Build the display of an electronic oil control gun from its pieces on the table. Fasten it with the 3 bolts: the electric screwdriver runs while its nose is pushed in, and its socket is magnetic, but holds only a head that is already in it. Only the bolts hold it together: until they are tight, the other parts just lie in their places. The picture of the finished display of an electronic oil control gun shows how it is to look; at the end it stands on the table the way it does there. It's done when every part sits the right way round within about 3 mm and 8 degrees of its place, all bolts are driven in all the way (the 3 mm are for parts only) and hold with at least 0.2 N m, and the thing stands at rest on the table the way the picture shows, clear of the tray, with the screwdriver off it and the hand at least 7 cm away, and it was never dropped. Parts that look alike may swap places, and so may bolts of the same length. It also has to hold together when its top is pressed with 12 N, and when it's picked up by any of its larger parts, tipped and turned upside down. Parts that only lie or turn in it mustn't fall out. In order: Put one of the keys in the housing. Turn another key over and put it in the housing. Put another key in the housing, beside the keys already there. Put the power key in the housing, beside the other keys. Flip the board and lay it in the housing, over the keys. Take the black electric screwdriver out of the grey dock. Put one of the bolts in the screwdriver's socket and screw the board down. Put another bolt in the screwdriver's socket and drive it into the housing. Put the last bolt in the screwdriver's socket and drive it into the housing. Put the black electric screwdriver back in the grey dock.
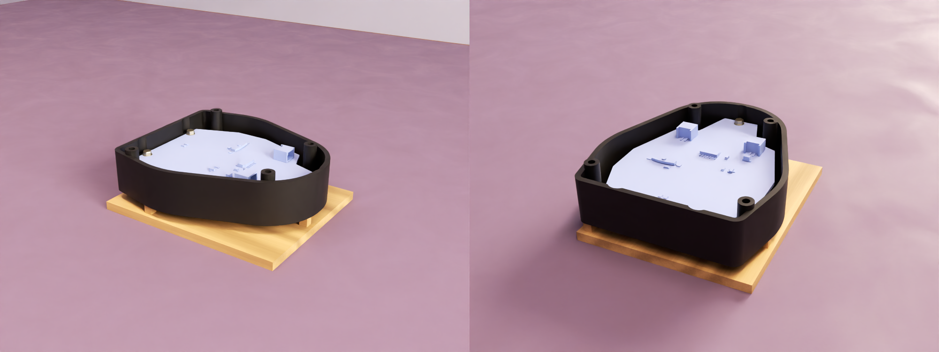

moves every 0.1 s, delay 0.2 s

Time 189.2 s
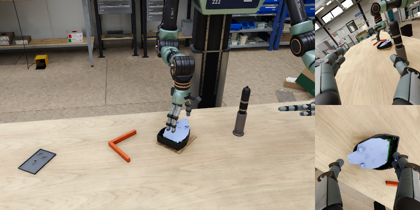C532 R521657479500600497442498418117t500433647i512567648m488567648e509609557 L621632460401500487489551585109t500564645i512437647m488437647e656597535

Rt500501500
Rt500502500i500499500m500499500
Rt500496497i500503498m500503498
hold
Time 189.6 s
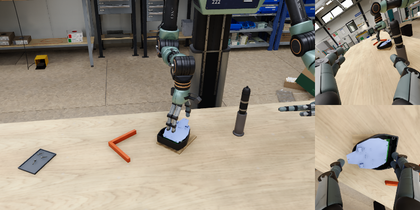C532 R521657478499600497442498419113t500435648i512564648m488565648e510609557 L621633460401501487489551585109t500564645i512437647m488437647e656597535

hold
Rt500498500
Ri500501500
hold
hold
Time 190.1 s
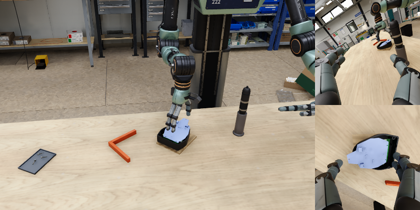C532 R521657479499600498442498419120t500431645i512567646m488568646e510609557 L621633460401501487489551585109t500564645i512437647m488437647e656597535

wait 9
R500500501497500502500
R501501501493500505500
R500501501492501506500
R499501500493501505500
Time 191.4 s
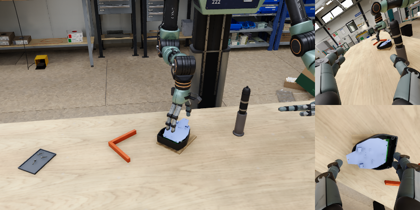C532 R521657478497600495442494419120t500431646i512568646m488568646e510609558 L621633460401501487489551585109t500564645i512437647m488437647e656597535

R498501499495500503500
R497502497 L499499501
R498503497
R499504498
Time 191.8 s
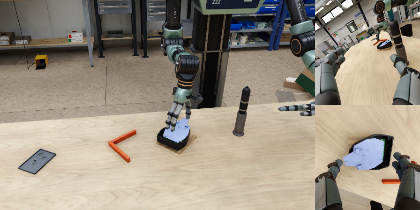C532 R521658478491599486442483420120t500431646i512568646m488568646e515609564 L621633460401501487489551585109t500564645i512437647m488437647e656597535

R499504498
R499504498
R498503498
R497503498
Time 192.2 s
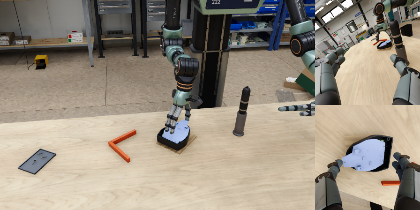C532 R520660476491599486442484420120t500430646i512568646m488568646e515609563 L621633460401501487489551585109t500564645i512437647m488437647e656597535

R497502498
R497501497
R496500497
R496500498
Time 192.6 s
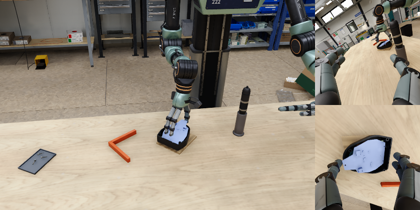C532 R519661475491599486442483420121t500430646i512568646m488568646e514609561 L621633460401501487489551585109t500564645i512437647m488437647e656597535

R497499499
R498497500
R499496500
R499495499
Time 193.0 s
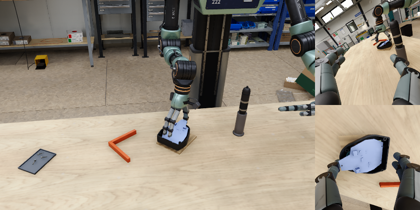C532 R518661474491599486442484420121t500430646i512568646m488568646e512609560 L621633460401501487489551585109t500564645i512437647m488437647e656597535

R499497500t500501500
R499501501
R500503502
R500503503
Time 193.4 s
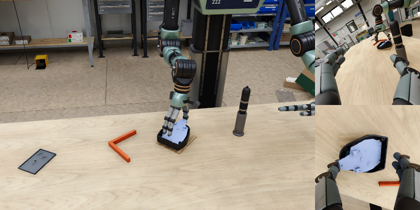C532 R518660474491599486442483420120t500431646i512568646m488568646e512609560 L621633460401501487489551585109t500564645i512437647m488437647e656597535

R502502504t500501500
R503500504
R504496506
R505493508t500499500
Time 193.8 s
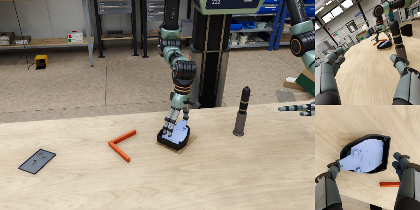C532 R518662475491599486442484420120t500431646i512568646m488568646e512609561 L621633460401501487489551585109t500564645i512437647m488437647e656597535

R504494507
hold
hold
R500500500
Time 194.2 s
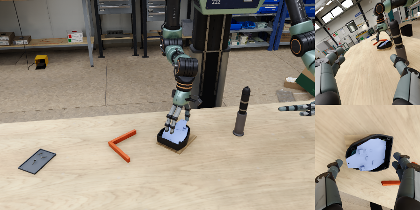C532 R520660477491599486442483420120t500431646i512568646m488568646e514609563 L621632460401501487489551585109t500564645i512437647m488437647e656597535

hold
hold
hold
hold
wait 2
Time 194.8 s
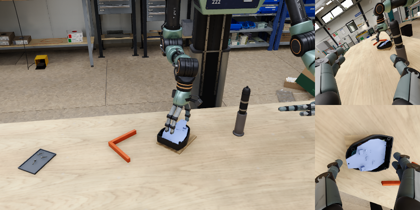C532 R520660477491599486442483420120t500430646i512568646m488568646e515609563 L621633460401501487489551585109t500564645i512437647m488437647e656597535

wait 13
R500495501
R500490502
R497488499
R493489494
R492494491
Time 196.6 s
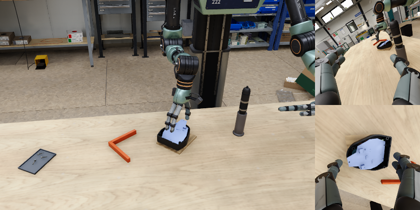C532 R520657477491599486442483420120t500430646i512568646m488568646e515609563 L621633460401501487489551585109t500564645i512437647m488437647e656597535

R495502495
R498505499
R501505502
R501506503t500501500
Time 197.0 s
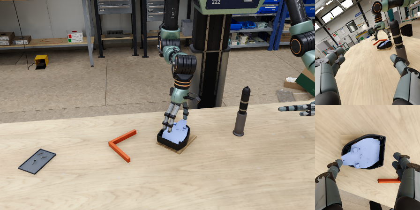C532 R518656474491599486442484420120t500430646i512568646m488568646e511609560 L621633460401501487489551585109t500564645i512437647m488437647e656597535

R501506503
R501505503
R501505503
R501504502
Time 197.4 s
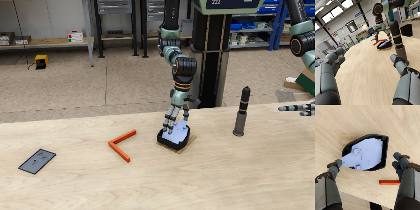C532 R518659475491599486442484420120t500431645i512568646m488568646e512609561 L621633460401501487489551585109t500564645i512437647m488437647e656597536

R500502500
R499501499
R498501499
R499500501
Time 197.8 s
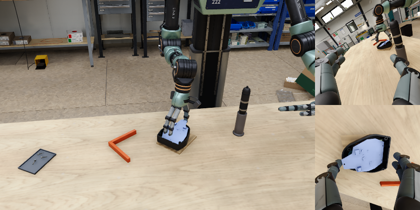C532 R518661475491599486442483420120t500431645i512568646m488568646e513609561 L621632460401501487489551585109t500564645i512437647m488437647e656597535

R501499504
R503497507
R504495507
R503495506
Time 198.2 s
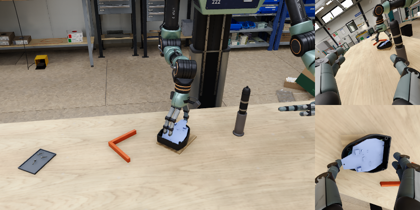C532 R519661475491599486442483420120t500431645i512568646m488568646e512609561 L621633460401501487489551585109t500564645i512437647m488437647e656597535

hold
hold
R499499500
hold
hold
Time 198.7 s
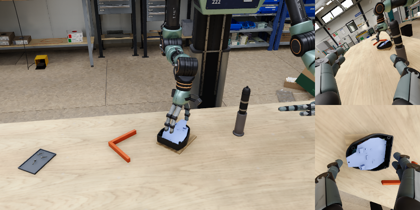C532 R520659477491599486442483420120t500431645i512568646m488568646e514609563 L621633460401501487489551585109t500564645i512437647m488437647e656597535

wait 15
R500498501
R500493500
R500489499
R496489495
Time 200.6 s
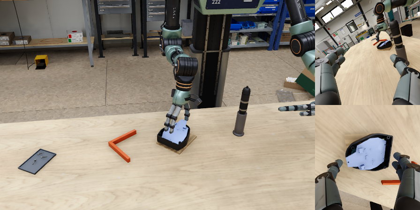C532 R519659477491599486442483420120t500431645i512568646m488568646e514609563 L621633460401501487489551585109t500564645i512437647m488437647e656597535

R493492491
R494499493
R497504497
R500506500
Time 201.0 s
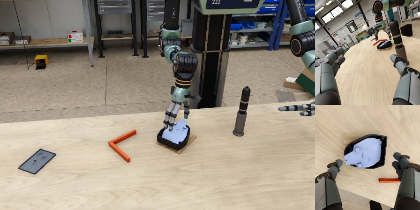C532 R518655475491599486442483420120t500431645i512568646m488568646e512609560 L621633460401501487489551585109t500564645i512437647m488437647e656597535

R501506502
R502506503
R502505503
R502505503
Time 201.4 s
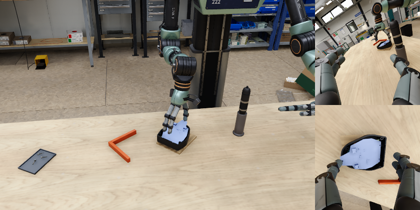C532 R518658474491599486442484420120t500431645i512568646m488568646e512609560 L621633460401501487489551585109t500564645i512437647m488437647e656597536

R501504502
R500503501
hold
R499501500
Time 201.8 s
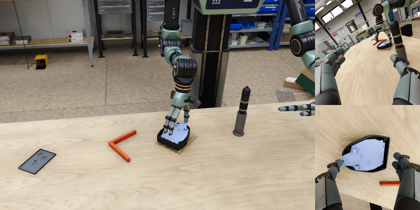C532 R519660475491599486442483420120t500431645i512568646m488568646e513609561 L621633460401501487489551585109t500564645i512437647m488437647e656597535

R498501500
R500500502
R502498505
R503495507
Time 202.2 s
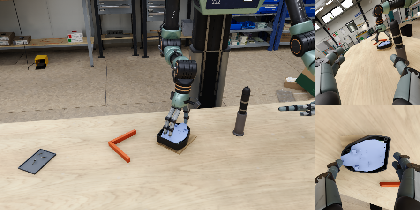C532 R518661474491599486442484420120t500431645i512568646m488568646e512609561 L621633460401501487489551585109t500564645i512437647m488437647e656597535

R504494507
hold
R500498502
hold
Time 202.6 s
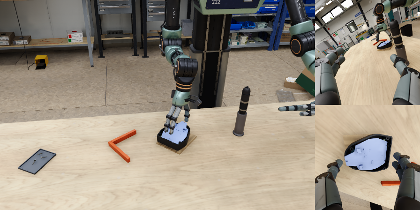C532 R520660477491599486442483420120t500431645i512568646m488568646e514609563 L621633460401501487489551585109t500564645i512437647m488437647e656597535

hold
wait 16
R499500499
R498502496
R496503495
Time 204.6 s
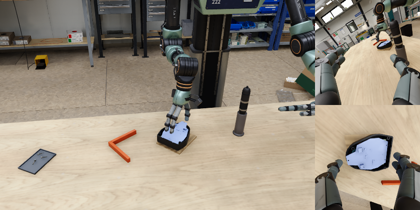C532 R520659477491599486442483420120t500431645i512568646m488568646e514609563 L621633460401501487489551585109t500564645i512437647m488437647e656597535

R496502496
R496502497
R497501498
R497499498499500500500
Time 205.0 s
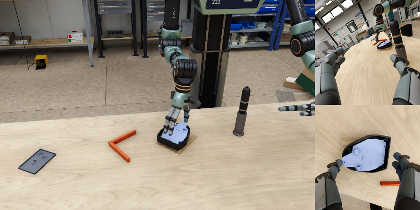C532 R519661475491599486442483420120t500431645i512568646m488568646e513609561 L621633460401501487489551585109t500564645i512437647m488437647e656597535

R498497499
R499495499
R499495499
hold
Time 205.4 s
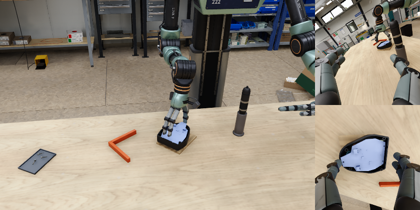C532 R518661474491599485442483420121t500430645i512568646m488568646e511609560 L621633460401501487489551585109t500564645i512437647m488437647e656597535

R500500501
R501502501
R501504502t500502501
R501503503
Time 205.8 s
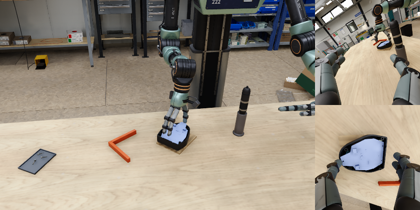C532 R518660473491599485442483420121t500430645i512568646m488568646e511609560 L621633460401501487489551585109t500564645i512437647m488437647e656597535

R502501504
R503498505
R504495507
R503495507t500499499
